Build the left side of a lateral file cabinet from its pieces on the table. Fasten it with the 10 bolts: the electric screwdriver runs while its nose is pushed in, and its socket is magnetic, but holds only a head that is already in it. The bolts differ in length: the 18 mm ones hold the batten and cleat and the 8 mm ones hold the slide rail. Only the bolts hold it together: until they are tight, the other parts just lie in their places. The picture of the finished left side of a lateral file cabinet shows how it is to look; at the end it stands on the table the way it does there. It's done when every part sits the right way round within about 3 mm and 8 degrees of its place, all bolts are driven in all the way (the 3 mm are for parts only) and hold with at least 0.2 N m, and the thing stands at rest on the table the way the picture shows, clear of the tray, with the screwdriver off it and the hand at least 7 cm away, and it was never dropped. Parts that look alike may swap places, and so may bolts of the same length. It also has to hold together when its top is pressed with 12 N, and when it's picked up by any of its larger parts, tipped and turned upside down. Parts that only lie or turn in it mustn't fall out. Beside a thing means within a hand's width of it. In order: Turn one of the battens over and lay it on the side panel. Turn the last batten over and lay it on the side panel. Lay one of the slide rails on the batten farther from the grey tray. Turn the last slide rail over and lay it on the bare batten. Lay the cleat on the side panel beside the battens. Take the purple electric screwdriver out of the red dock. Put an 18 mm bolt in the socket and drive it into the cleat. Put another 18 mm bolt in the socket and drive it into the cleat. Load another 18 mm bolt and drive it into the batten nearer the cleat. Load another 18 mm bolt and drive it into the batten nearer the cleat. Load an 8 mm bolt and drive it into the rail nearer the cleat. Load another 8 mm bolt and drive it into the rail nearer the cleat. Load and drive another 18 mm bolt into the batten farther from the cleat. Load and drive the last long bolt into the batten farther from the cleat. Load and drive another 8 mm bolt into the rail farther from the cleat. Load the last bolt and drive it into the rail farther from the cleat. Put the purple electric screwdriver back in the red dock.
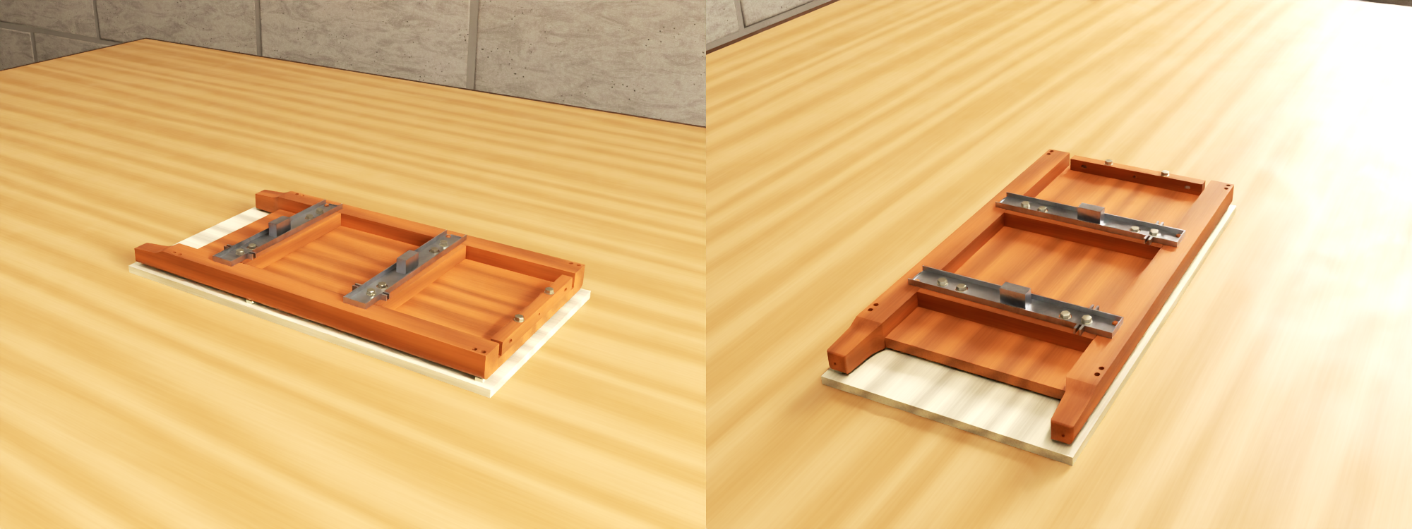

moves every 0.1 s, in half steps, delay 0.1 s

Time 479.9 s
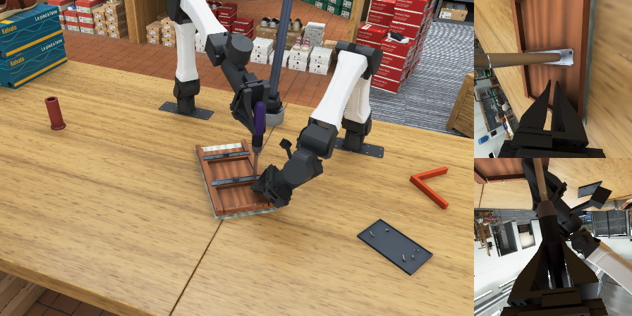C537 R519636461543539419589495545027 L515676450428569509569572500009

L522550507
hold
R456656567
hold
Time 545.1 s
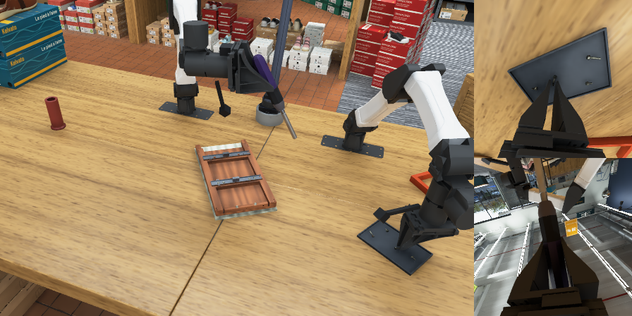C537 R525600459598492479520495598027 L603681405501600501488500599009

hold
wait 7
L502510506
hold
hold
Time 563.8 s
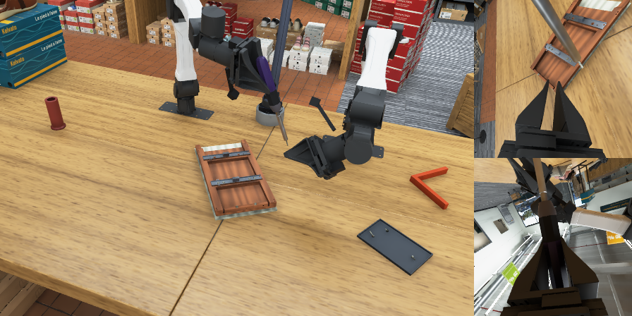C537 R524606467580510441560480577027 L532649450422562511557561555014

R442514552499542522500 L403544537434560511500
R442508551497536520500 L403540550440558511500
R450496543493528517500 L406534559449554512500
R463486532489520510500 L411530566453552512500
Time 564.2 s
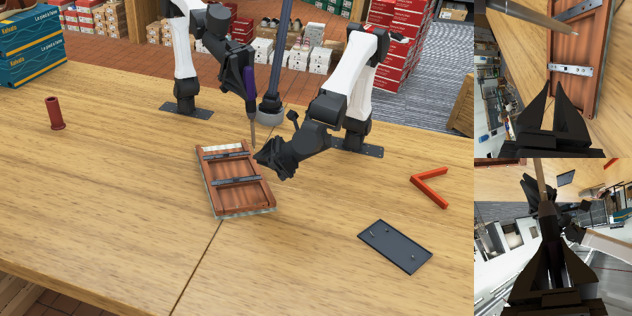C537 R512619478556533424582487556027 L513656459422561515561579499014

R480480520484512504500 L418526568459548515500
R494478513484506497500 L427524564463542515503
R503476508 L442526552471532513500
R506472506481500490500 L461536539479522507494
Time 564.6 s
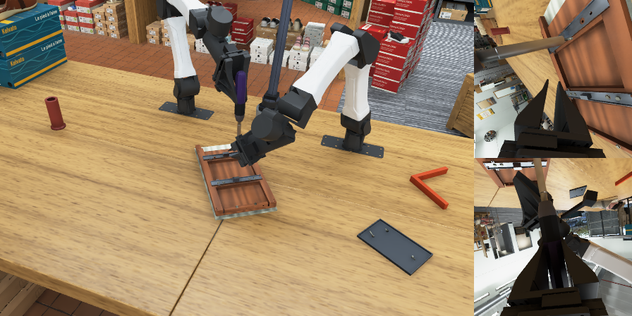C537 R507626484547539421587494549027 L498661472422558523546579460017

R508462499 L480548526491512503500
L494556513
L500552506499502498500
L501540504
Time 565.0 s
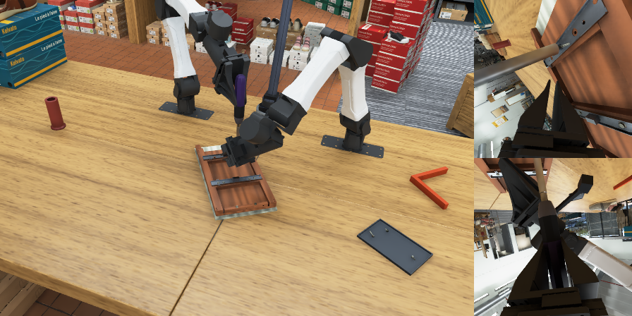C537 R507628486547540421587494549027 L494669476422557525541578452010

L501524502
hold
hold
hold
hold
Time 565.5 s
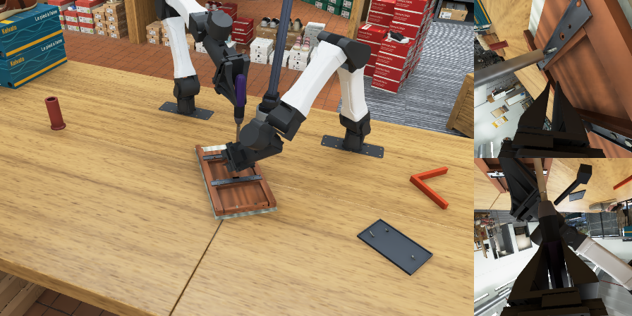C537 R507628486547540421587494549027 L494672476422557525540577451010

hold
hold
hold
hold
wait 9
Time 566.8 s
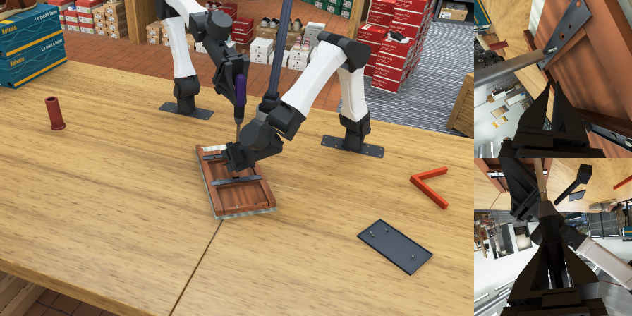C537 R507628486547540421587494549027 L494672476422557525540577451010

hold
hold
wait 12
R512448492
R514452497
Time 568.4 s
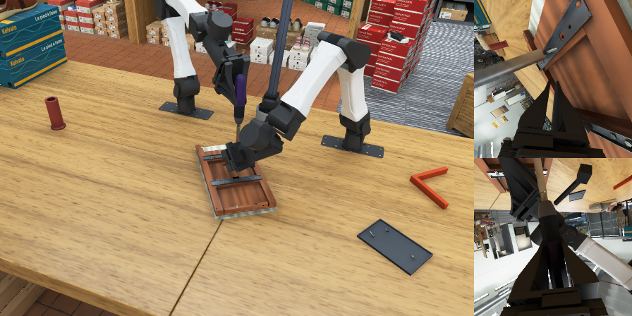C537 R507628486547540421587494549027 L494672476422557525540577451010

R515456499
R515456499
R513456495
R510456492
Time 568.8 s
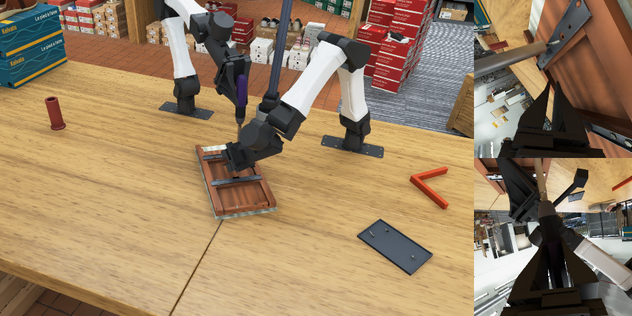C537 R508629488547539421587494549027 L494672476422557525540577451010

R509456488
R508456487
R508454487
R510456488
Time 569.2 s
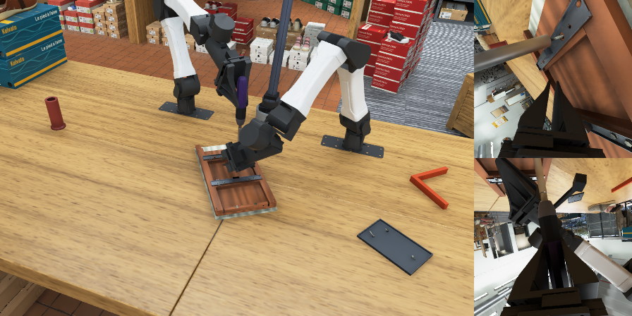C537 R509631489547539421587495549027 L494672476422557525540577451010

hold
hold
hold
hold
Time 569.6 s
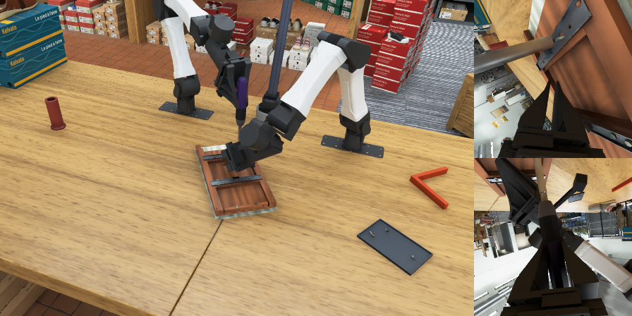C537 R509631489547539421587495549027 L494672476422557525540577451010

hold
hold
hold
hold
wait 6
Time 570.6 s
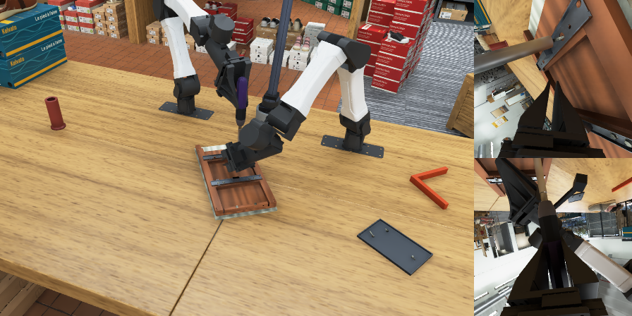C537 R509631489547539421587495549027 L494672476422557525540577451010

hold
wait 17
R506452487
R502452487
R500452489
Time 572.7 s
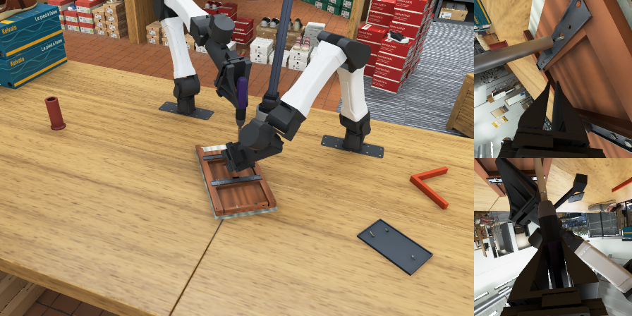C537 R508631489547539421587495549027 L494672476422557525540577451010

R500450489
hold
R506454487
R509456484
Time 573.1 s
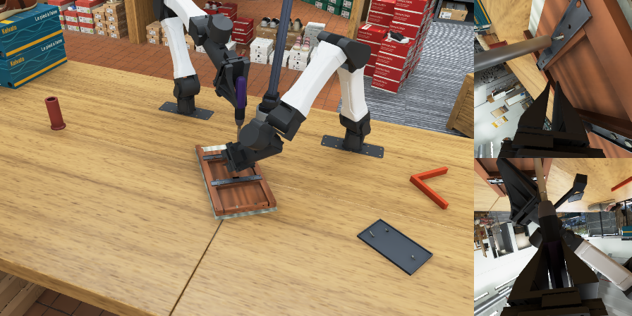C537 R508631489548538421587494549027 L494672476422557525540577451010

R510456481
R510458481
hold
R508454482
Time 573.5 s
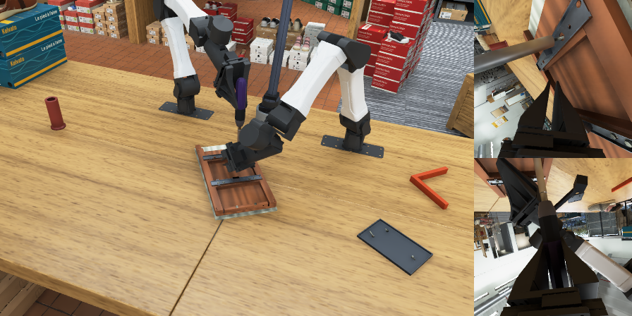C537 R508632489548539421587494549027 L494672476422557525540577451010

hold
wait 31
R509456484 L503510501
R508462487 L503512503
R503482490492502494500 L500514506
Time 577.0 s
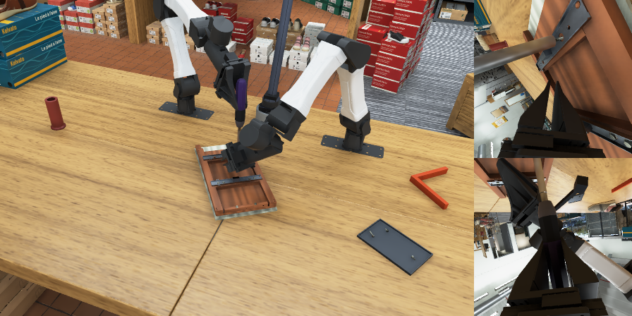C537 R508633489548539421587494549027 L494673476422557525541577451010

R497506499501502502500 L501514502
R492528507509500507500 L500514500
R485556516518500515500 L500514500
R479584531527500522500 L503516503501500496500
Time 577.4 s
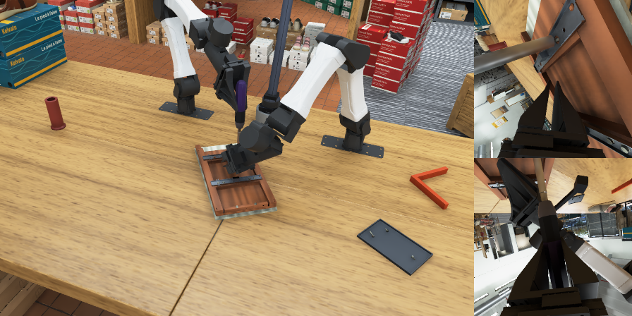C537 R508634489548540421587494549027 L494674476422557525541577451010

R468610541535502528500 L505518502
R461624550541502532500 L510524503501498491500
R456634556544502535500 L513530506500498489500
R454638557546502534500 L517536505502496487500
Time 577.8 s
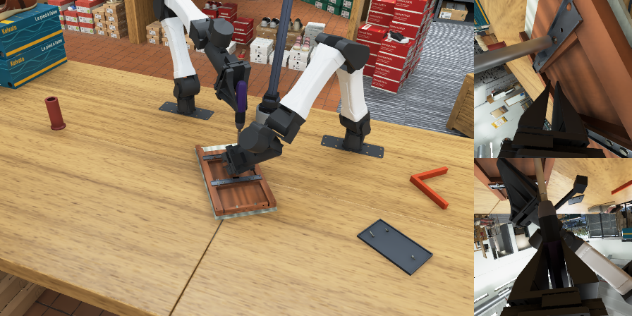C537 R508635489548541422587494550027 L494675477422557525541577451010

L521544505503496484500
R455636559 L525550506502496482500
R455636559547500536500 L529556511503496478500
L529558511
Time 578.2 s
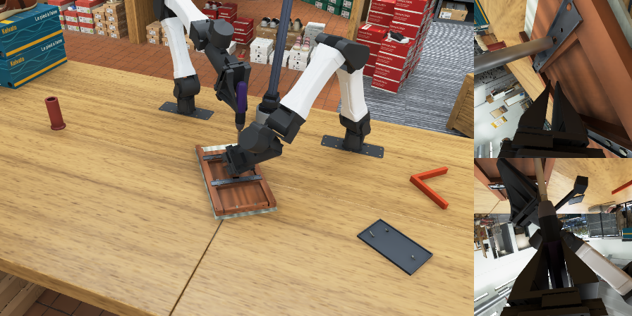C537 R508636489547540422587494549027 L494675476422558525542577451010

L531558508
R455634559
hold
hold
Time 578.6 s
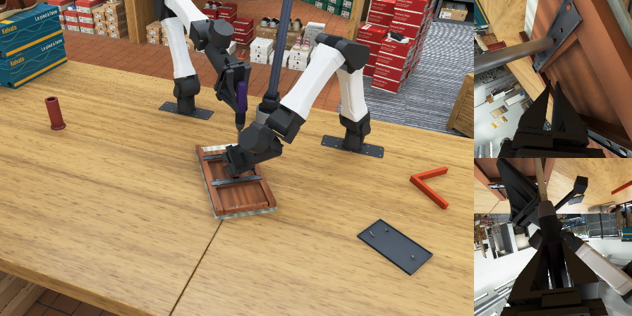C537 R509636489548540422587494550027 L494675476422558525541577451010

hold
hold
hold
R453636559
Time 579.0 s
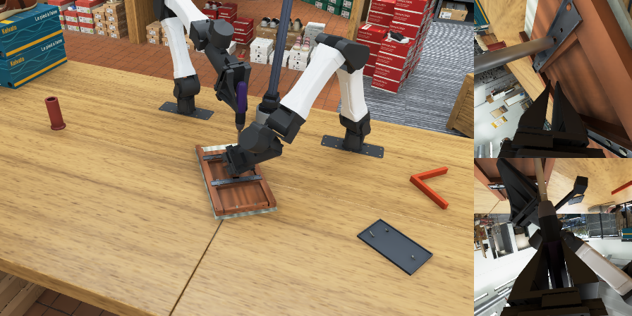C537 R508636489548540422587494550027 L494675476422558525541577451010

hold
hold
hold
R455636559
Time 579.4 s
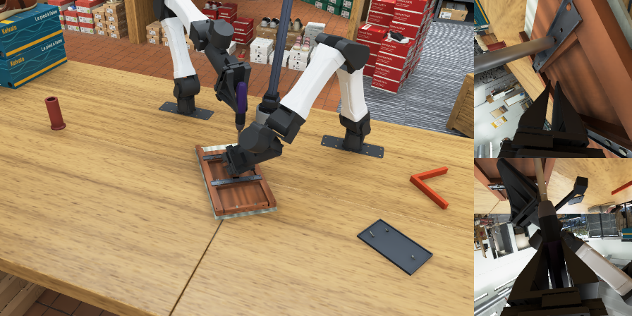C537 R508636489548540422587494550027 L494675476422558525541577451010

hold
R451636560
hold
hold
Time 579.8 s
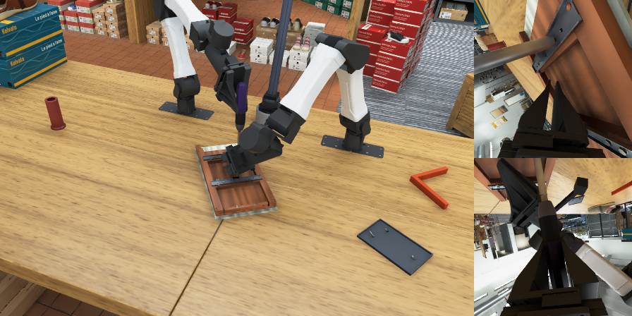C537 R508636489548540422587494550027 L494675476422558525541577451010

hold
R453636559
hold
hold
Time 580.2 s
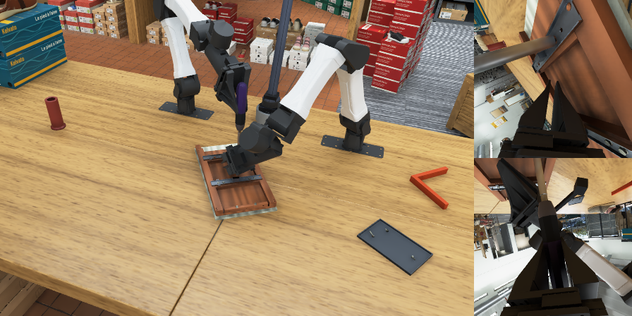C537 R508636489548540422587494550027 L494675476422558525541577451010

hold
hold
R454636561
hold
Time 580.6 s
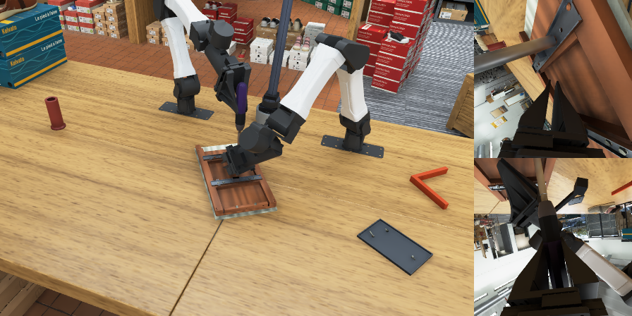C537 R508636489548540422587494550027 L494675476422558525541577451010

R451636558
hold
hold
hold
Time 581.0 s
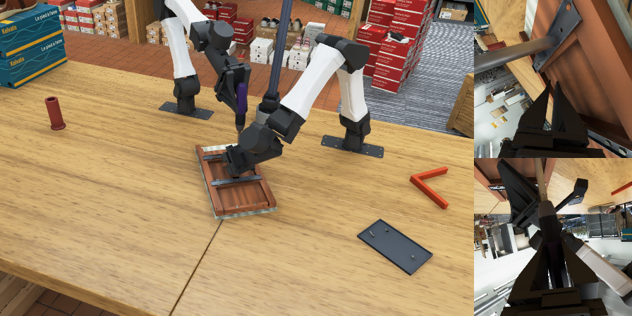C537 R508637489548540422587494550027 L494675476422558525541577451010

R451636560
hold
hold
hold
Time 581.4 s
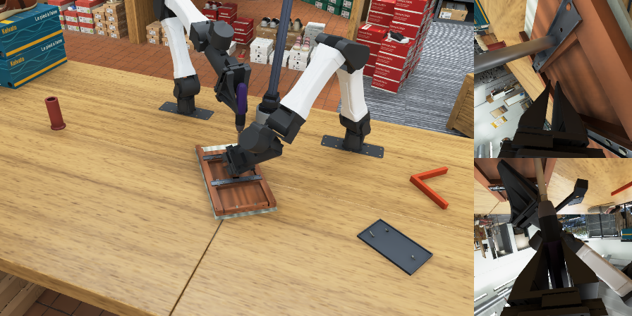C537 R508637489548540422586494550027 L494675476422558525541577451010

hold
hold
hold
R453636559
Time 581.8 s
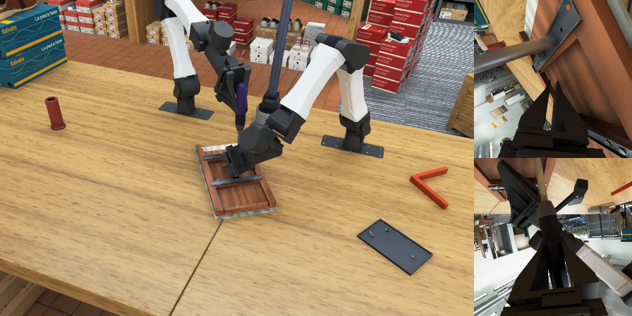C537 R508637489548540422586494550027 L494675476422558525541577451010

hold
hold
hold
R452636562
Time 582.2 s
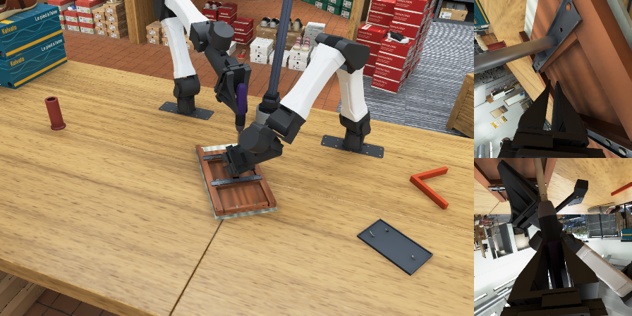C537 R508637489548540422586494550027 L494675476422558525541577451010

hold
hold
hold
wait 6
R460610548540504528500
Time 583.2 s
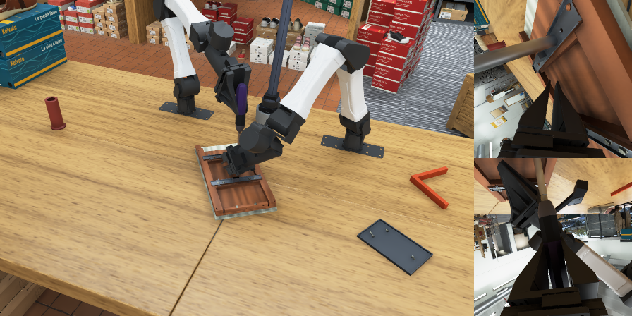C537 R508637489548540422586495550027 L494675476422558525542577451010

R475572530526504518500
R484542514515504512500
R492518503506502506500
R495508498503502503500
R497508499
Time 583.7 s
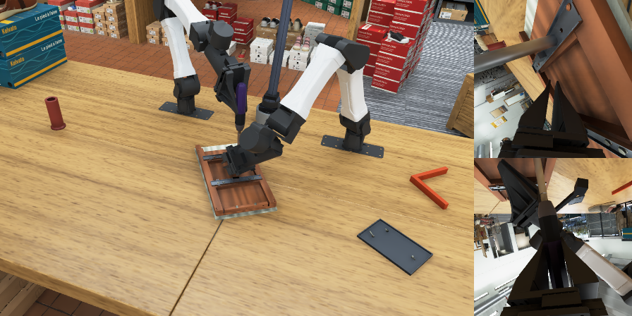C537 R508636489547539421587494549027 L494675476422558525542577451010

R491532510510500509500
R481568524523500517500
R469602539535500526500
R458632553546500533500
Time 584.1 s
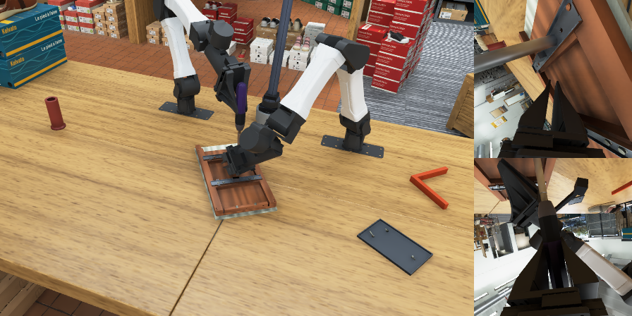C537 R508636489548540421587494550027 L494675476422558525542577451010

R453642559549502536500
R452642562
R452640562547502536500
hold
